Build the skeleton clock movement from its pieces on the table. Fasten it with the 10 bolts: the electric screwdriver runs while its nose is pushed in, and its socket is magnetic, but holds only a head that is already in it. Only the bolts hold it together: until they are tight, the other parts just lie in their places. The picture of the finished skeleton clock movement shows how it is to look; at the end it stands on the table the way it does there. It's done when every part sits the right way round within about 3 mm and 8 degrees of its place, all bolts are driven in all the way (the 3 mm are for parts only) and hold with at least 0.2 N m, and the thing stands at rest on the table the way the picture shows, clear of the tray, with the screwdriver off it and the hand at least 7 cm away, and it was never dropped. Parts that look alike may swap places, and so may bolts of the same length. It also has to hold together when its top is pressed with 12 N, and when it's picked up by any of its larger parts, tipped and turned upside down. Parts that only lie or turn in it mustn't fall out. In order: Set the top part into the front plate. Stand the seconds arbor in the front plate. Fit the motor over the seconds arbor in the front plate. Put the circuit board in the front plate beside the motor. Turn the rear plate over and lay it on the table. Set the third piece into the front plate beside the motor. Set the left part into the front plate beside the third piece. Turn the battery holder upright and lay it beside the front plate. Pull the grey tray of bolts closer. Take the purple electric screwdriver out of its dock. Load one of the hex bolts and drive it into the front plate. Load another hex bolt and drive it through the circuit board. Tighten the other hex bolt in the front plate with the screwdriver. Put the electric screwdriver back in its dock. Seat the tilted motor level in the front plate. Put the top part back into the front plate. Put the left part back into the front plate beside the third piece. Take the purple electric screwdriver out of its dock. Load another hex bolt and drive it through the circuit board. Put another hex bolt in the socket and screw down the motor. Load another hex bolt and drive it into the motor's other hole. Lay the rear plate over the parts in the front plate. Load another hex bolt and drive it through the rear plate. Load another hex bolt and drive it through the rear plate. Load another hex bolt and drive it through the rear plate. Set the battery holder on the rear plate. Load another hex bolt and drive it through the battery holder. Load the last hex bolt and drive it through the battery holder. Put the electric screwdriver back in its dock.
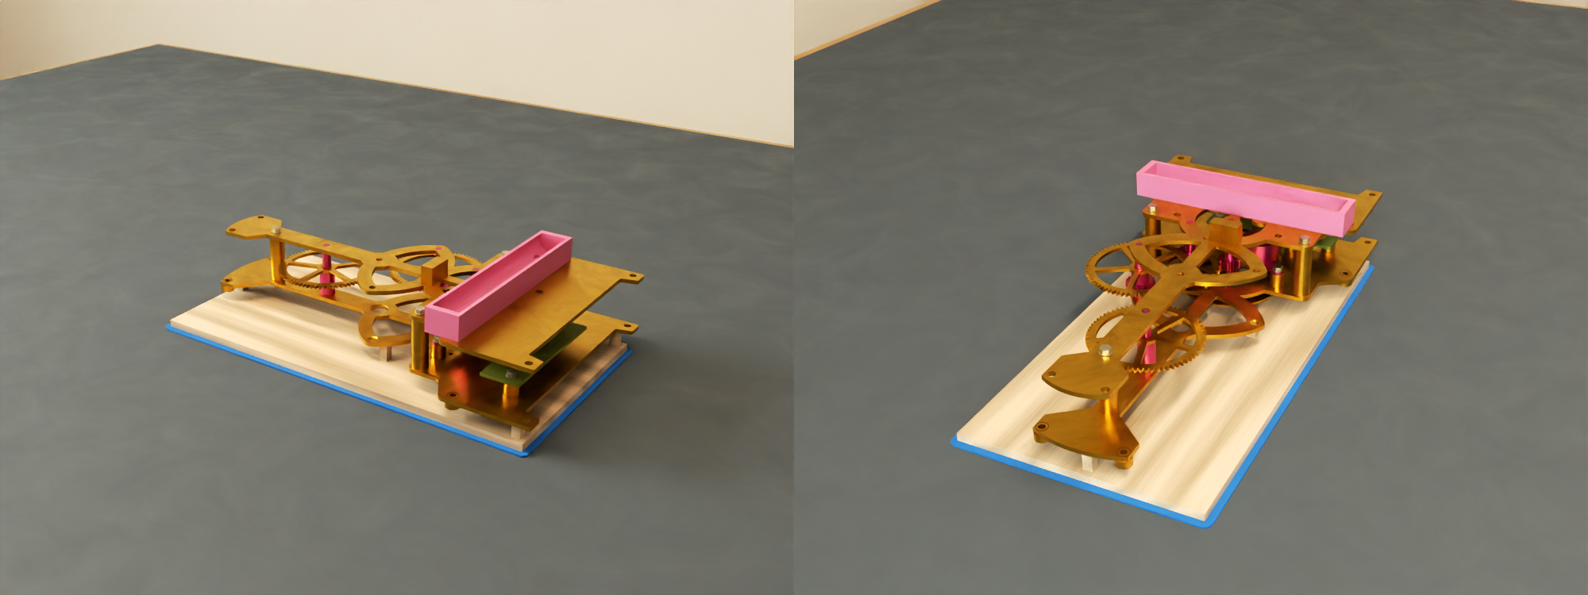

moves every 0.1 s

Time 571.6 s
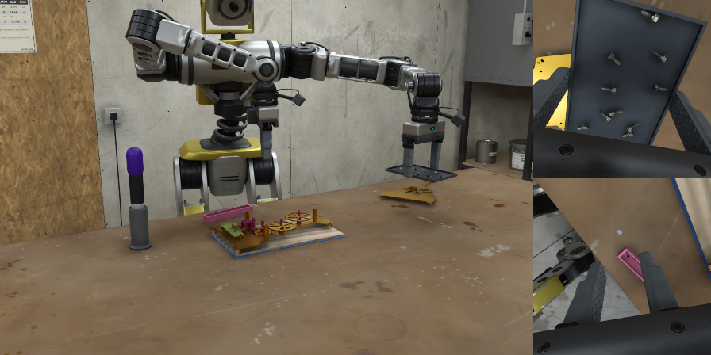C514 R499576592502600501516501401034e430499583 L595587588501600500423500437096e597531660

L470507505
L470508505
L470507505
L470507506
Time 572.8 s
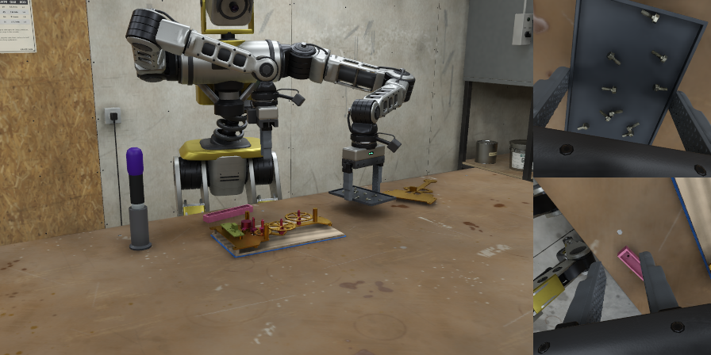C514 R499576592502600501516501401034e430499583 L561605594501600499423500437096e595538658

L496518501
L498510500
L499503500
L500498500
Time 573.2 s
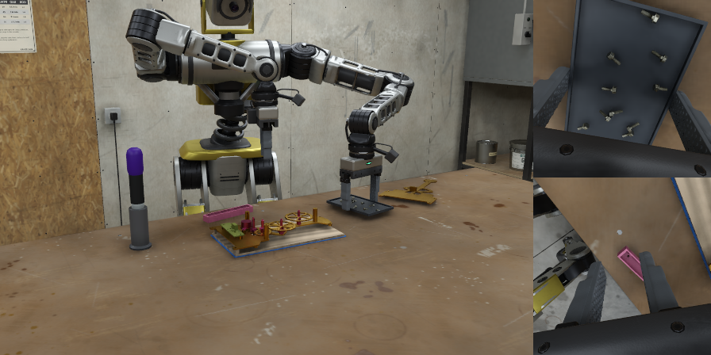C514 R499576592502600501516501401034e430499583 L560610594500600499423500437096e594541657

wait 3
L500498500
L500501500
L500502500
L499502500
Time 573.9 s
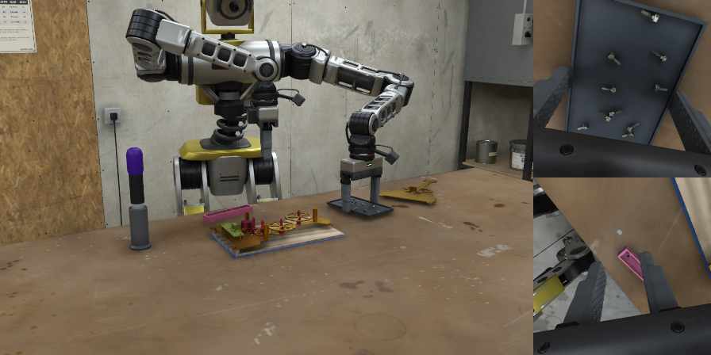C514 R499576592502600501516501401034e430499583 L560611594500600499423500437096e594541657

L499501500
L500500501
L500499501
hold
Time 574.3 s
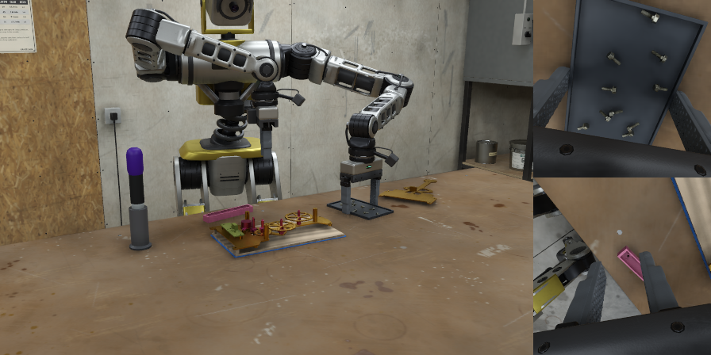C514 R499576592502600501516501401034e430499583 L560612594500600499423500437096e594542657

hold
hold
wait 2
L500500500500500500514
L500500500500500500511
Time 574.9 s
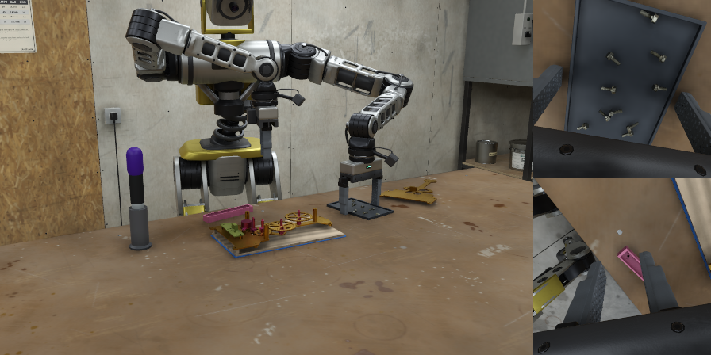C514 R499576592502600501516501401034e430499583 L560612594501600499422500437109e593542657

L500492501
L501479501e504489502
L501470500
L500468500
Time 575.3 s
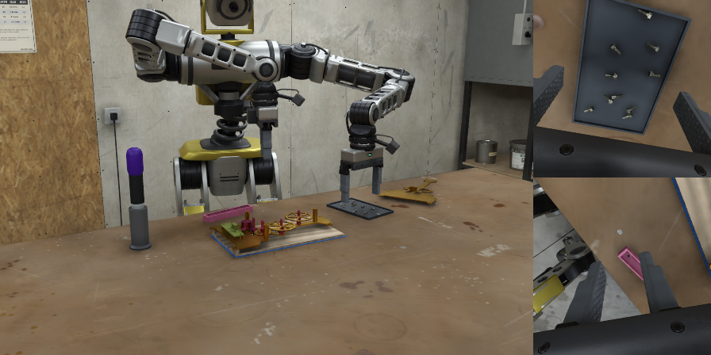C514 R499577592502600501516501401034e430499583 L561605594501600499422500437107e595538657

L500473500
L500479500
L500487501
hold
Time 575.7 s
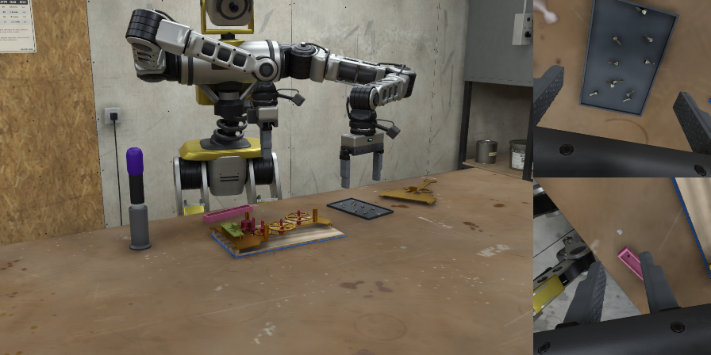C514 R499576592502600501516501401034e430499583 L561595594501600499422500437107e595535658

L500499500
hold
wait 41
R496498496500501500538
R486493488500505500500
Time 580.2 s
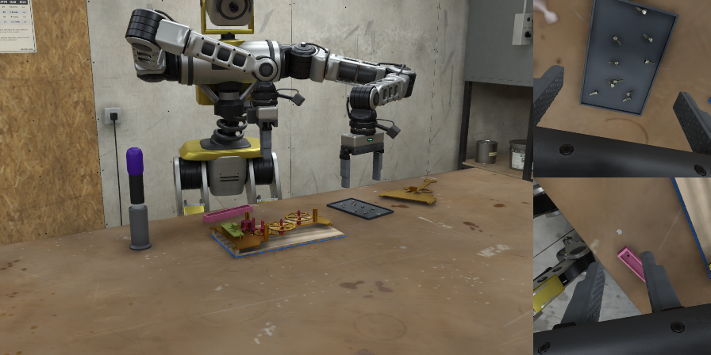C514 R499576592502600501516501401036e429499583 L560595594501600499422500437107e595535658

R476488479500509500500
R468484472500512500500
R464482468500513501500
R463482466500514501500
